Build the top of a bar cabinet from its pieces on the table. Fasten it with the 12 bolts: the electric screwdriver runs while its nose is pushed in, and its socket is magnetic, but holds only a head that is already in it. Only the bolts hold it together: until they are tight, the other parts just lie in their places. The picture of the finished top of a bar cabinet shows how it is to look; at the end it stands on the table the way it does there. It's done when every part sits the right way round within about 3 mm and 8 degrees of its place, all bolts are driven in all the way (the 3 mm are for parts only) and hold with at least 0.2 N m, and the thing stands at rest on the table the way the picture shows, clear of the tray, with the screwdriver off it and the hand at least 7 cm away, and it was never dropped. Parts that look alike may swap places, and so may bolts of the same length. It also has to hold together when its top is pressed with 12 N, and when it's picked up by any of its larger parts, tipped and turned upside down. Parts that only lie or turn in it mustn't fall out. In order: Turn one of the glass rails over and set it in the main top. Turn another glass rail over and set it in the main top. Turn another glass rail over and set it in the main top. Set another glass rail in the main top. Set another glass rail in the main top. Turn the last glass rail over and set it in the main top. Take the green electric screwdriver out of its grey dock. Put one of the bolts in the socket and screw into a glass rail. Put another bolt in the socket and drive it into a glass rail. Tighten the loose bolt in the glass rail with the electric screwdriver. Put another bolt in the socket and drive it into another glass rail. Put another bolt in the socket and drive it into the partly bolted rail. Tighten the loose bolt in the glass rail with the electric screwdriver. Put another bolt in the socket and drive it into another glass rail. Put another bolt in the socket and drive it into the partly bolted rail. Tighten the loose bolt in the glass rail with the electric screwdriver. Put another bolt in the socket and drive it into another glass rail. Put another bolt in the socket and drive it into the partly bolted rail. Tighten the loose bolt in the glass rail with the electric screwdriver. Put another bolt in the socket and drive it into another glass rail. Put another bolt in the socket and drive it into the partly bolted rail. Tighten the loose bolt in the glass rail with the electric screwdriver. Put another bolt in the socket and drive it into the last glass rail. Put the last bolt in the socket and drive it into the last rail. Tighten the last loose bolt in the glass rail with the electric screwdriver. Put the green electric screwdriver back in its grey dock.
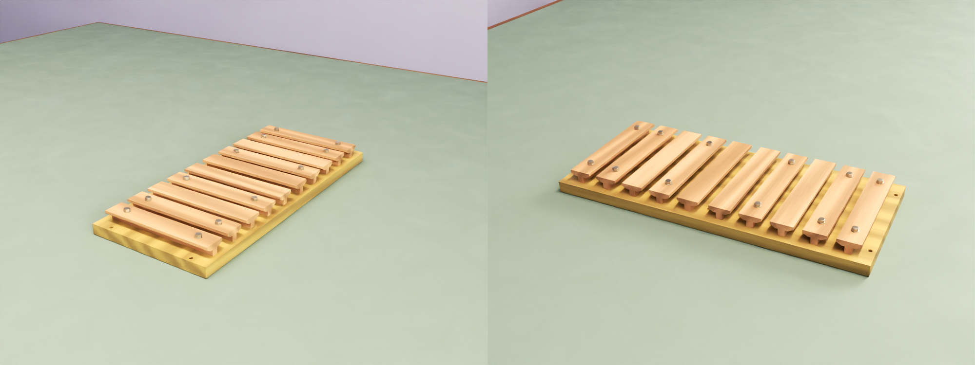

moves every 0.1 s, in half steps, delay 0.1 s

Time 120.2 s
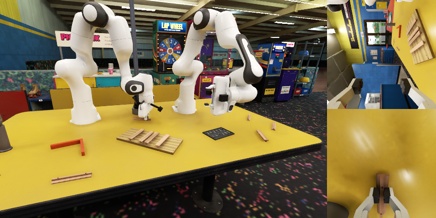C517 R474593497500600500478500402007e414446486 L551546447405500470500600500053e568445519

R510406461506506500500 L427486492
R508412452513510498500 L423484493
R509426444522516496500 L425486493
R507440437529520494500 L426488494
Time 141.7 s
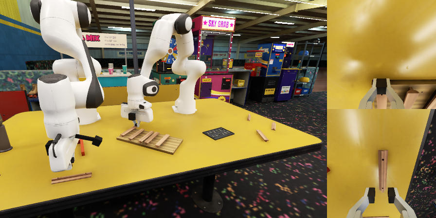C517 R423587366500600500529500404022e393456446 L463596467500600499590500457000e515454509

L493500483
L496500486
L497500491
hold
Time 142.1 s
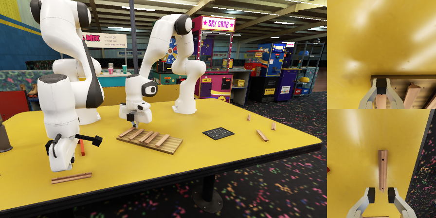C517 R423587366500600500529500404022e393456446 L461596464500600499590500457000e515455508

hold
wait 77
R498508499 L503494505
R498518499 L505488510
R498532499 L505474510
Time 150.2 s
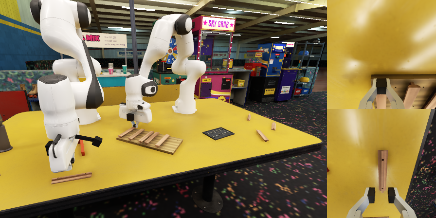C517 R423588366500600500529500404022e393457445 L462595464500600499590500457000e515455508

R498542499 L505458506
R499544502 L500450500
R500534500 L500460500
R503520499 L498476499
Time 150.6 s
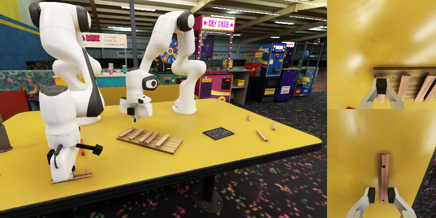C517 R423596366500600500529500404022e394461441 L462586465500600499590500457000e519450513

R501512498 L498490499
R501506498
hold
hold
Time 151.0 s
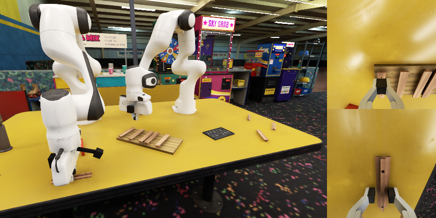C517 R423599366500600500529500404022e395463439 L462584465500600499590500457000e520448515

R500500500500500500478
hold
hold
hold
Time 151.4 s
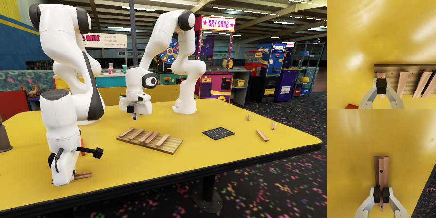C517 R423598366500600500529500404005e395463439 L462584465500600499590500457000e520448515

hold
hold
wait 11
R502494501 L500494500
R502480501 L500484500
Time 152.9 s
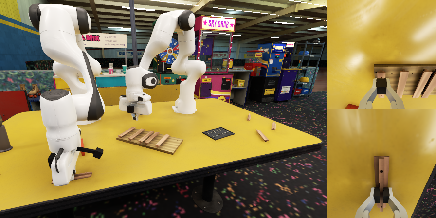C517 R423598366500600500529500404005e395463439 L462584465500600499590500457000e520448515

R503454499 L501466498501498503500
R501426496 L503446497505496506500
R506408502504504501500 L511434493507492513500
R512400516511512504500 L525434487511486526500
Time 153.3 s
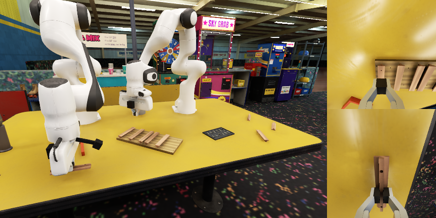C517 R424585366500600501528501404005e393456446 L463574464495600501591505459000e526443522

R523404532522522505500 L535446482515480538538
R534420546534532506500 L536462478518478543500
R544444555542538505500 L534474477516478545500
R552462556546542502500 L537476476513478546500
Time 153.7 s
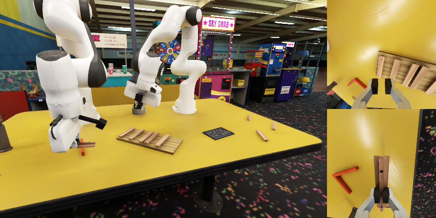C517 R429569374498598518510518402005e392450454 L469566461469595509591533473019e531440527

R554472554547544498500 L537474476511476545500
R552474556548544494500 L535474475511476547500
R551474558547544489500 L533474475509478547500
R553476558546544485500 L535472475504478547500
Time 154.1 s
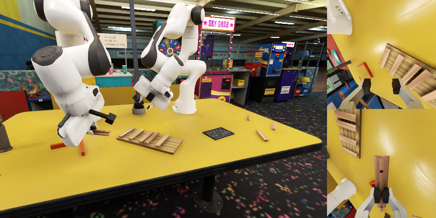C517 R441562387513585550478552418005e392451452 L477560455434575506574567492038e537438529

R554480556545544483500 L535470475502476547500
R553478552542544479500 L537472476502476547500
R555474551539544474500 L537472476500478548500
R556472549538546472500 L537474474497478549500
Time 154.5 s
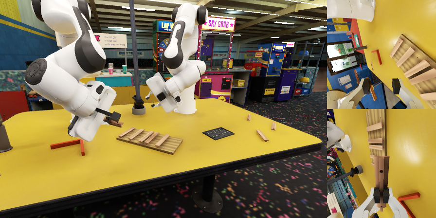C517 R452557398542564564465577447005e390451452 L485553450412547493547588502038e541438528

R556470549537546469500 L540476473495478549500
R555470551533546466500 L542476473493478548500
R555470551530546463500 L534476471492478546500
R554474550528546463500 L517478472492480539500
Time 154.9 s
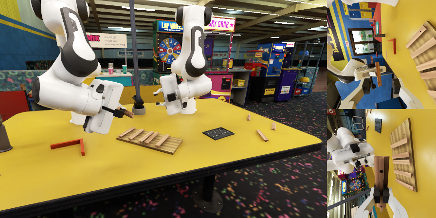C517 R464551409574534558473594479005e388448455 L492548444404514476514599502038e547440522

R556476549524546462500 L499486477495486530500
R560478548520544462500e511490520 L484494485497494516500
R564484545514536467500 L481502492
R567490535508524480500 L489502496499500502500
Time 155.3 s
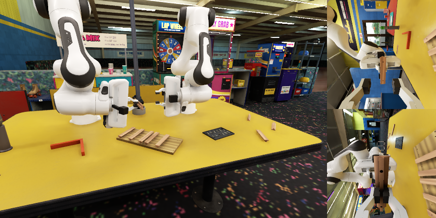C517 R477546419593505536495600498005e390446459 L491546440405500470500600499038e549443517

R559496525505512489500 L496502499
R547498519
R530502511 L499500502
R515500505500502500500
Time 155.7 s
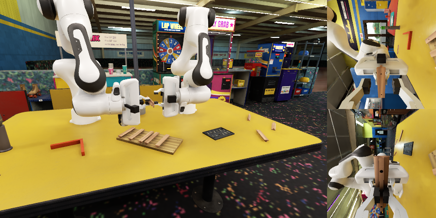C517 R487546423595500531500600500005e392447459 L490546440405500470500600499038e549443516

R504500501
hold
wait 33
L494500498
L487500496
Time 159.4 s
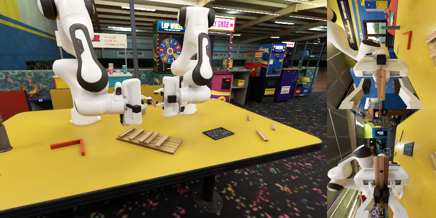C517 R488546424595500530500600500005e393447459 L490546440405500470500600499038e548443516

L477500493
L469498491
L471498491
L481500492
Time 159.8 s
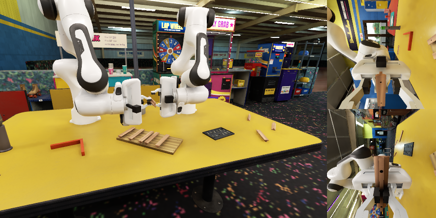C517 R488546424595500530500600500005e393447459 L485546438405500470500600499038e547444515

L493502496
hold
hold
L500498500500500500462
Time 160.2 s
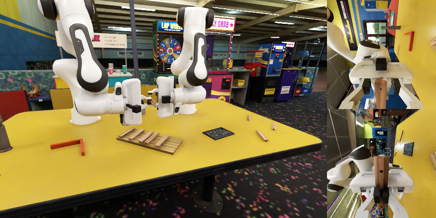C517 R488546424595500530500600500005e393447459 L483546438405500470500600499038e547444514

hold
hold
hold
hold
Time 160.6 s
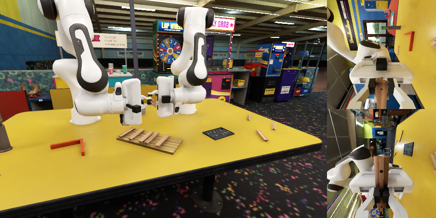C517 R488546424595500530500600500005e393447459 L483546438405500470500600499020e547444514

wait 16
R500500500500500500517
hold
hold
hold
hold
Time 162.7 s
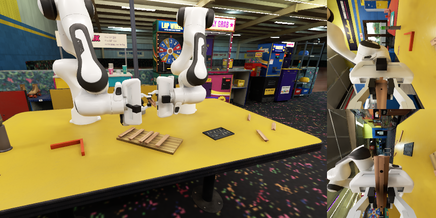C517 R488546424595500530500600500022e393447459 L483546438405500470500600499020e547444514

hold
R494500498 L504500501
R483500495 L511500505501502498500
R460502488 L511506512504506489500
R432506477499500502500 L501518517508512475500
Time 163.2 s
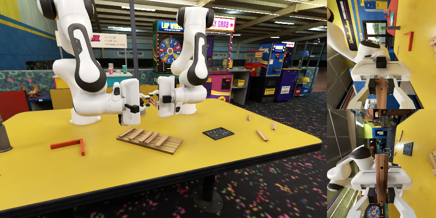C517 R484546423595500530500600500022e392447459 L485546439404503471503600500020e547443516

R413510465498500508500 L487528521509518465500
R409514457495498517500 L483534522509520457500
R410518453492498527500 L482534524508522452500
R410522451490498532500 L480532525507522452500
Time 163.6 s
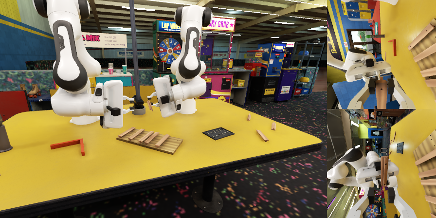C517 R465549414595512530489599497022e386444461 L482553444406532486532595505020e543441520

R411526449487498536500 L478532525505522451500
R412530446486498538500 L478530525503524451500
R412530446489498536500 L480528523498524451500
R413532450489498536500 L482528526496522453500
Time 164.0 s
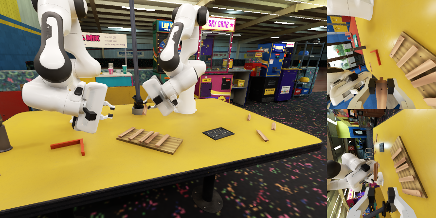C517 R446555403588538529464593488022e382443463 L478559449422563502563578498020e539440523

R413530450488498538500 L483532528496522453500
R411528449486498538500 L482532526494522452500
R408528446486498538500 L482532524492522451500
R406530452488498538500 L482530524489522453500
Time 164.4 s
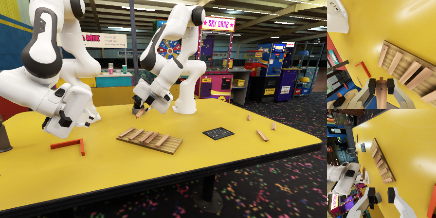C517 R430560394576559526444581481022e381443463 L475565453446583509582555486020e535440524

R409530455488498538500 L482532526489522455500
R408528451486498538500 L480530525487524454500
R411528449487498536500 L480534523484522455500
R411528449487498536500 L481544521483522461500
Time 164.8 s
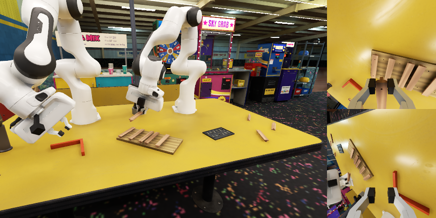C517 R408567383555581520424559473022e379444460 L471572458483598506592518466020e529442522

R412530452486498538500 L487556521487518469500
R410530451486500538500 L491558516491512481500
R409528449486500538500 L497552510495506490500
R410530447486498538500 L501540503
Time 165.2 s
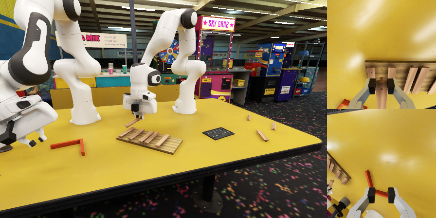C517 R391572374535593513413537468022e378446457 L469582461499600500590501457020e523446518

R413530444484498537500 L502526501
R412528446484498537500
R414530446487498534500
R423536451490500524500 L500500500
